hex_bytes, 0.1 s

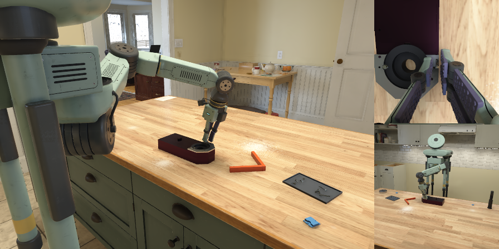R 79 386 983, -22 96 20, 67 0 74, 12. Base. Camera 1222, 0 32 95, 100 1 0

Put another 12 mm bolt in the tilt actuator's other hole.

7F58027F17F58DF809E62800800800
